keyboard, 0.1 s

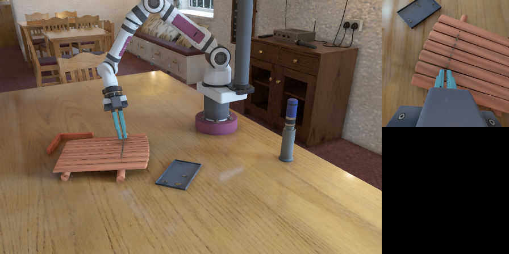R -248 499 1047, 21 87 -44, -92 4 -38, 6. Camera 550, -1 41 91, 100 1 0

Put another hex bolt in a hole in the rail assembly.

> d1 f1 x6
